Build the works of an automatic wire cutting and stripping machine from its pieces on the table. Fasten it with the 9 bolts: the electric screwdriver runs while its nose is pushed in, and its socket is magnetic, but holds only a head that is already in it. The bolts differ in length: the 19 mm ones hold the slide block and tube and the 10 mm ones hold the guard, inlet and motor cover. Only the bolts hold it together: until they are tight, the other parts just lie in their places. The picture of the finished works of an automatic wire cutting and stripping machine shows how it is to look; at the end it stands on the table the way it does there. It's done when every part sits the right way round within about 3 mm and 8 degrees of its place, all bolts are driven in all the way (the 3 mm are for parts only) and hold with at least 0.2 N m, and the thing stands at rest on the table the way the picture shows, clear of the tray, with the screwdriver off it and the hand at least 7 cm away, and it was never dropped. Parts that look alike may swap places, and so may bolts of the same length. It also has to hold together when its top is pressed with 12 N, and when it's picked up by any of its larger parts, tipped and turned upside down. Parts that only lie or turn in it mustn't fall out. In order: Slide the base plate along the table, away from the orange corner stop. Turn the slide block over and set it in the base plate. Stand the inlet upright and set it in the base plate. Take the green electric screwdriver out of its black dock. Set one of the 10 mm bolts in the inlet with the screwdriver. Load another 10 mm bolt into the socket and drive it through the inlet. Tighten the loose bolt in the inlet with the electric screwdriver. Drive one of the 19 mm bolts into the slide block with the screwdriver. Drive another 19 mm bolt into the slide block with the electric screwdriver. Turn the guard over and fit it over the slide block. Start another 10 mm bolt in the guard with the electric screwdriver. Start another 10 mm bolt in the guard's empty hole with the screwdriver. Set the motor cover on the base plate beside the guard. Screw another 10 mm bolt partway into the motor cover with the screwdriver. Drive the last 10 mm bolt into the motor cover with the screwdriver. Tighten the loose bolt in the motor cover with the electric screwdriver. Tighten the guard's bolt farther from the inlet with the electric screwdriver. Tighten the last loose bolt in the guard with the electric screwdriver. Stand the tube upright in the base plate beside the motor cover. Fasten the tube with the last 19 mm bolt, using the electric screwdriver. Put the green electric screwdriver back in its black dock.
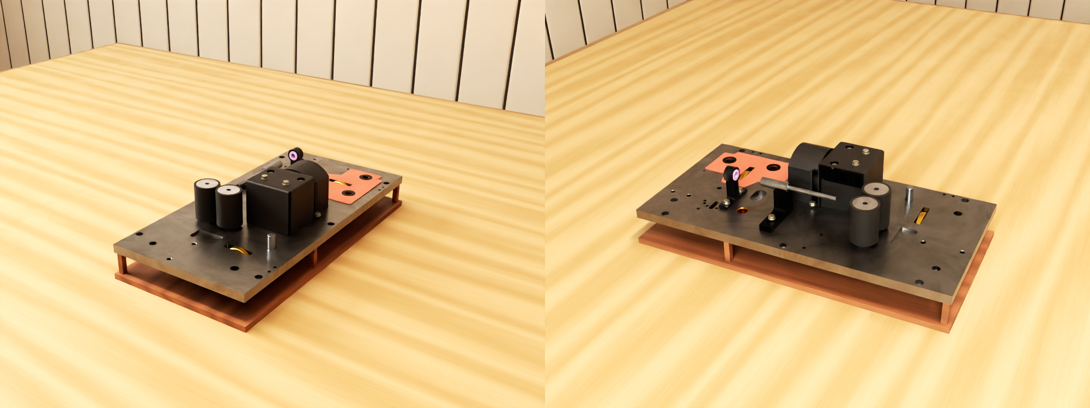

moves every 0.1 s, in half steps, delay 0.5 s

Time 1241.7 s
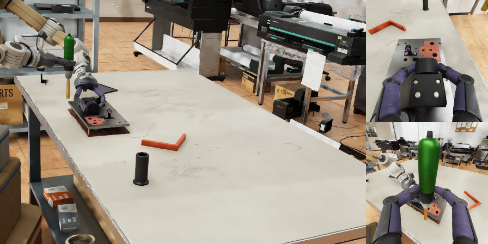C519 R408606695556521580582499443027t500478646i500521646e318588613 L424657729535556425410499457040t500528646i500471646e361607822

Le488520484
hold
hold
hold
hold
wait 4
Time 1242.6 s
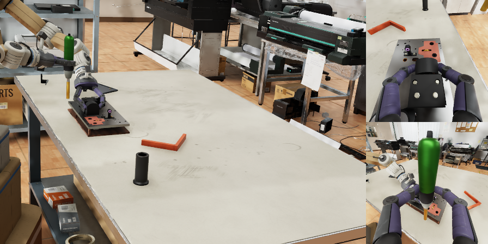C519 R408606695556521580582499443027t500478646i500521646e318588613 L424657729535556425410499457040t500528646i500471646e360610821

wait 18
L497498502
hold
L498498504
hold
hold
L497498502
hold
hold
hold
Le488514484
hold
hold
hold
hold
hold
hold
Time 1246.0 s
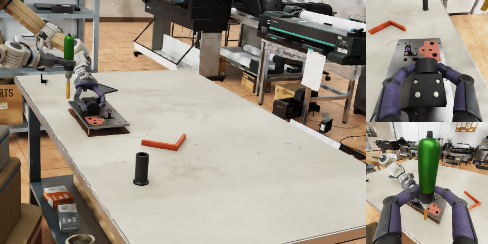C519 R408606695556521580582499443027t500478646i500521646e318588613 L424657729535556425410499457040t500528646i500471646e359611820

hold
hold
hold
hold
hold
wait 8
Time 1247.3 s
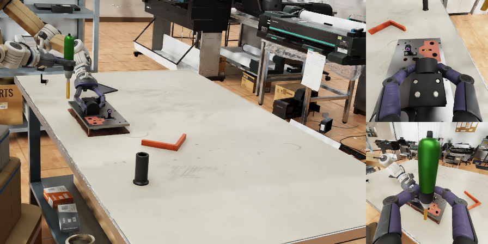C519 R408606695556521580582499443027t500478646i500521646e318588613 L424657729535556425410499457040t500528646i500471646e358612819

hold
hold
Ri500461478
Lt500487497i500521494
Lt500497499i500505499
Lt500502500i500499500
Lt500503500i500497500
Lt500507500i500494500
Lt500507500i500493500
Lt500505500i500496500
Lt500501500
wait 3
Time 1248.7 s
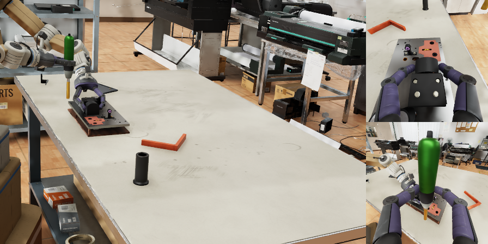C519 R408606695556521580582500443027t500478646i500521646e318588613 L424657729535556425410499457051t500534646i500467646e358612819

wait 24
Lt500496500i500503500
Lt500495500i500504500
Lt500493499i500510499
Lt500486497i500521495
Lt500479494i500530490
Li500527491
Lt500479494i500528491
Lt500480494
hold
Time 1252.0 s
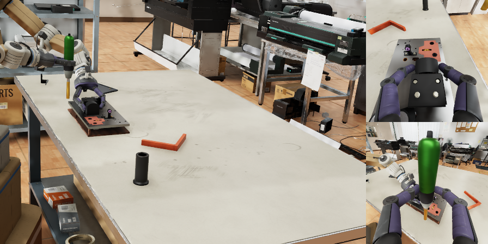C519 R408606695556521580582499443027t500478646i500521646e318588613 L424657729535556425410499457047t500532646i500468646e358612819

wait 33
L500498503
hold
hold
L498498501
hold
hold
hold
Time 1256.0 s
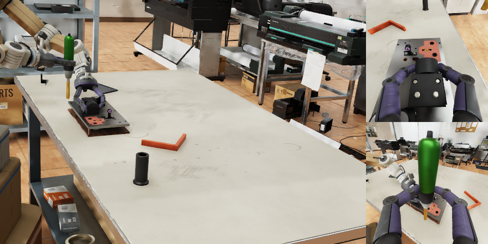C519 R408606695556521580582499443027t500478646i500521646e318588613 L424657729535556425410499457041t500529645i500471646e358612819

hold
hold
Le490510483
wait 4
L497498502
hold
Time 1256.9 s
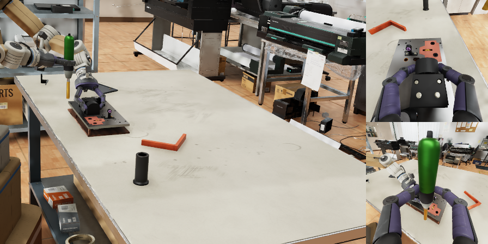C519 R408606695556521580582499443027t500478646i500521646e318588613 L424657729535556425410499457041t500529645i500471646e357612818

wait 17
Lt500490498i500515497
Lt500501500i500501500
Lt500502500i500498500
Lt500504500i500496500
Lt500506500i500495500
Lt500506500i500495500
Lt500504500
Lt500501500
hold
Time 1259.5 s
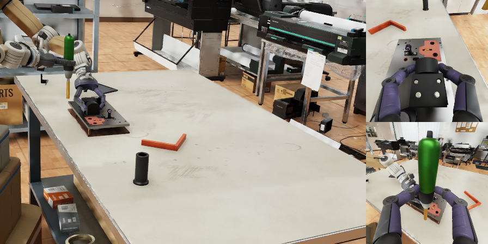C519 R408606695556521580582499443027t500478646i500521646e318588613 L424657729535556425410499457045t500531646i500469646e357613818

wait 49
L496492505
L493486508
L490472517
L486458528
L487454529
L488462521
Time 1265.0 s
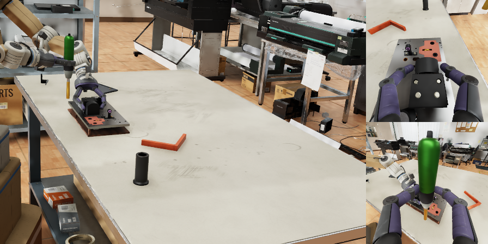C519 R408606695556521580582499443027t500478646i500521646e318588613 L424657729535556425410499457056t500537646i500464646e356613817

L494474512
hold
hold
hold
hold
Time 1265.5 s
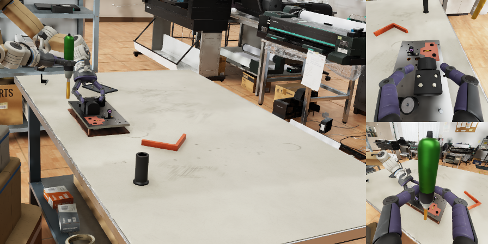C519 R408606695556521580582499443027t500478646i500521646e318588613 L422650734535556425410500457056t500537646i500464646e356614823

hold
Lt500504502i500496502
Lt500514503i500485503
Lt500525503i500472502
Lt500529500i500470500
Lt500524497i500476497
hold
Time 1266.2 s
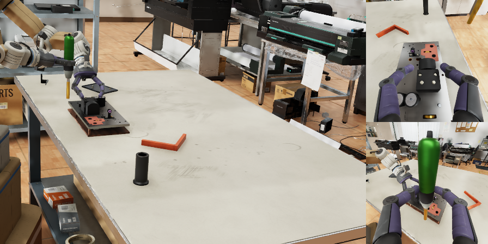C519 R408606695556521580582499443027t500478646i500521646e318588613 L422647735535556425410499457056t500537646i500464646e356614825

Lt500507498
hold
Lt500501500
hold
hold
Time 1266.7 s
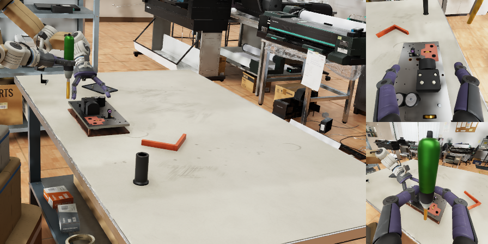C519 R408606695556521580582499443027t500478646i500521646e318588613 L422647735535556425410499457124t500571647i500430648e356614825

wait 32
R494498505499498498500 L496494505500500503500t500489500i500511500
R484502509496496495500 L495490516501498512500t500488500i500512500
R470508520493492488500 L495482534504498522500t500489500i500512500
R456518532489486481500i500461479 L492476553506498532500t500492499i500511499
R443526547486480473500 L489472573505498541500t500493500i500511500
R430534556482476469500 L488472588507498547500t500494500i500512500
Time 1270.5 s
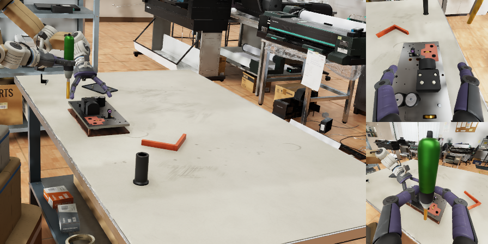C519 R408606695556521580582499443027t500478646i500521646e318588613 L422647735535556425410499457126t500575646i500427646e356614825

R425536560481474464500 L485476598509500546500t500494500i500513498e541426529
R424538563482472461500 L484480603511500542500t500493500i500512495e538418539
R430540564482472459500 L482488605513500535500t500493500i500513489e529422543
R432542570482470459500 L483492606512500531500t500492500i500513486e522424541
R435542574484470457500 L483496606513500525500t500492497i500511489
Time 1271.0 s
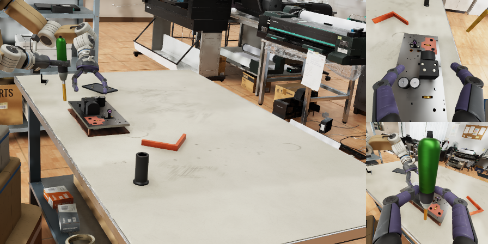C519 R400611701551521584586485451027t500478646i500521646e316589613 L420644745524565427413482455097t500558646i500445646e360608828

R441540582485470456500 L483498609514500522500t500491493i500510494
R449542587487472455500 L479502607515502521500t500492490i500509498
R459542589489472454500 L480502609517502517500t500488487i500513500
R467544591490472455500 L479506607519500513500t500489490i500511500
R474542593493472456500 L479512604520500510500t500491494i500505500
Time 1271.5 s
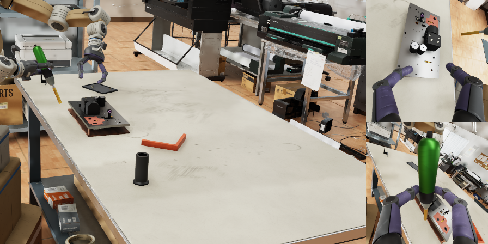C519 R381622717537519591583449477027t500478646i500521646e314596615 L416641770501575434423458451066t500548646i500466637e367591839

R479542597493472456500 L480516601521500509500t500494498i500504500
R487540594494474455500 L479520597522500506500t500495500e496466518
R494538594495474456500 L478524595524498502500t500495500i500502500e488470528
R498536598498474457500e561524587 L476530597527498500500t500493500e486476532
R500528594499478458500 L480536594530498498500
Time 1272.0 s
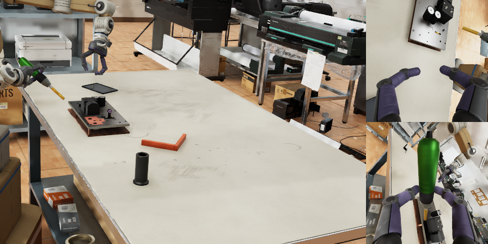C519 R369634739521517596559419502027t500478646i500521646e320613628 L412642798489582444431453445033t500531632i500481631e368576848

R499528583500480463500 L480546594534496495500t500495500e484500529
R503520562499486471500 L483544582534494492500t500496500
R503516542500490480500 L483544565533494491500t500496500
R503508525499494488500 L487540544529494492500t500499499i500504498
L491530529522494493500t500498497i500507496
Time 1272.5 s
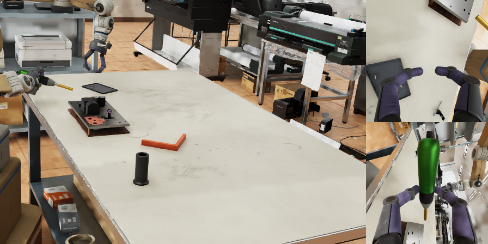C519 R365645765504515599521403514027t500478646i500521646e332623649 L407648824486591461433462436021t500523630i500485631e365568856

L495518516514496495500t500499500i500499500
Li500497501
Li500496502
hold
hold
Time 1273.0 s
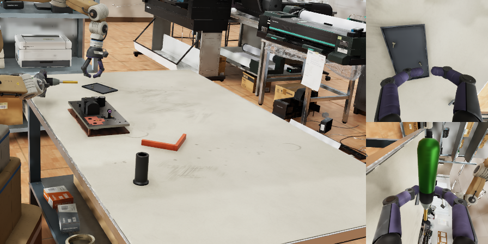C519 R366651780494515599496401515027t500478646i500521646e341625664 L404661844492599487435485425014t500516630i500486631e361570863

hold
L496496498
hold
hold
hold
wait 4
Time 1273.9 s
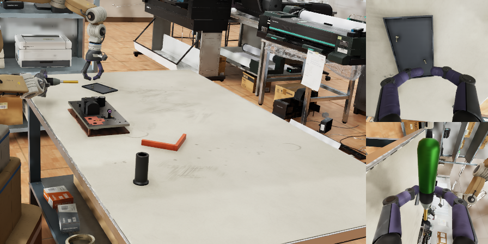C519 R366651780494516599495401515027t500478646i500521646e341625665 L403664847494600493436491423013t500515630i500486630e360571864

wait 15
L499496498500502500500
L510498500503508498500
L524500502505514494500
L545500504507526490500
L561500505509536486500
L569502506513540483500
L565504507514538485500
L548500505512530489500
L530496500509518491500
L514496499504508495500
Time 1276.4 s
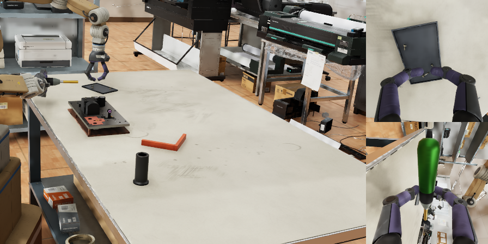C519 R366651781494516599495401515027t500478646i500521646e341625664 L410665848498600497426496433013t500515630i500486630e362571860

hold
L496496498
hold
hold
hold
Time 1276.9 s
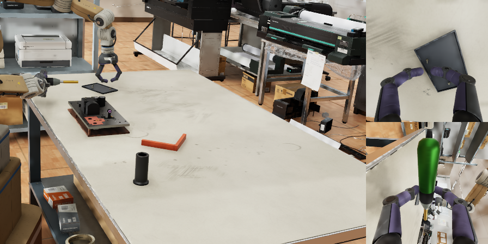C519 R366651780494516599495401515027t500478646i500521646e341625664 L424665850508600505412509454013t500515630i500486630e368573849

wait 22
L496498498t500499500i500501500
L496502498502502499500t500496498i500506497
L496508498502504499500t500492496i500511494
L493518498500506500500t500489494i500515491
L493524498500506500500t500492496i500511494
L495522496t500504503i500494505e503514490
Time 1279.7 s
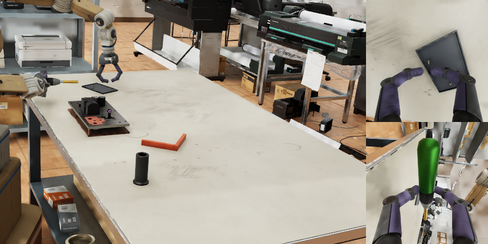C519 R366651780494516599495401515027t500478646i500521646e341625664 L424665850508600505412509454013t500515630i500486630e368573849

L496516498502504499500
L496508498
L496502498
hold
hold
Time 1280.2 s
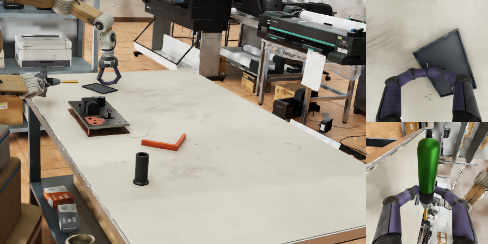C519 R366651781494516599495401515027t500478646i500521646e341625664 L424670850508600505410510458000t500507627i500495626e368575848

hold
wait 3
L496498498
hold
L496500498
Lt500499500i500501500
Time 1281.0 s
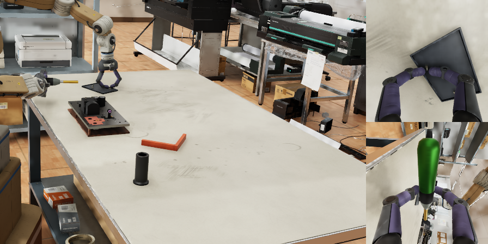C519 R366651780494516599495401515027t500478646i500521646e341626664 L424673850509599505409510459006t500512630i500489630e368577847

Lt500497499i500504498
L493500498498500501500t500496498i500506497
L489500495
L486498495498500504500t500501501i500499502
L485496493498500504500
L485498493498500504500
L485500493499500506500
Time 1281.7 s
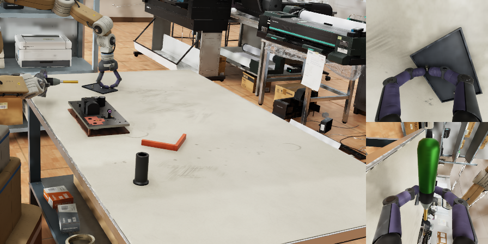C519 R366651780494516599495401515027t500478646i500521646e341626664 L424673850509599505409510459004t500511629i500490630e369577847

L485500493498500507500t500502502i500499500
L482500493
L482500493498500504500
L482500493498500507500i500499501
L485500493t500502503
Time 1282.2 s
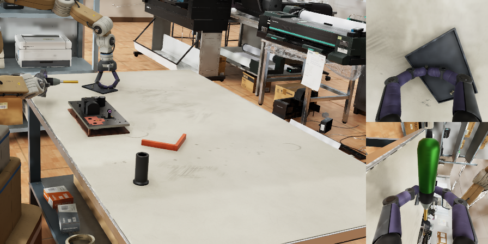C519 R366651780494516599495401515027t500478646i500521646e341626664 L422674849506600503409507459001t500509629i500491630e368577847

hold
Lt500497502i500504501
L492502499t500496501
Li500505500
L494500499t500500499i500502499
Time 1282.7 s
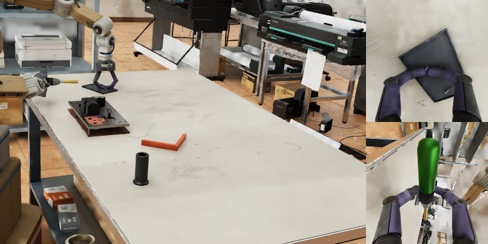C519 R366651780494516599495401515027t500478646i500521646e341626664 L419674847501600501409502459002t500509629i500491630e369578846

Lt500499498i500505497
hold
L494500499t500497498i500505497
hold
hold
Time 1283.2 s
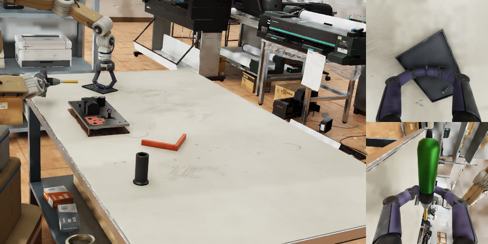C519 R366651780494515599495401515027t500478646i500521646e341626664 L418674847500600501409501459000t500506630i500492631e369577846

L494500499i500506498
hold
hold
hold
hold
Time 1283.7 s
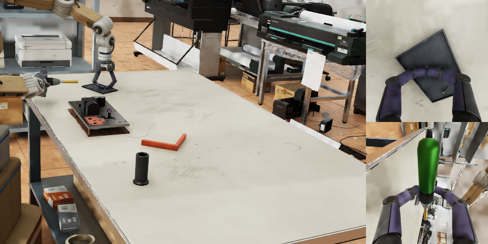C519 R366651780494515599495401515027t500478646i500521646e341626664 L418674847500600501409501459000t500507629i500493630e369577846

hold
Le503554450
hold
L468506504i500505497
L471502501
R497496500 L492488499
L493486498
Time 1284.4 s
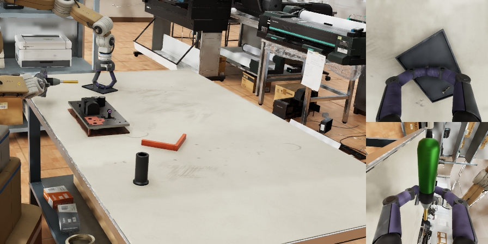C519 R366651780494516599495401515027t500478646i500521646e341626664 L419674847501600501409502459000t500507629i500493630e369577846

hold
hold
hold
hold
hold
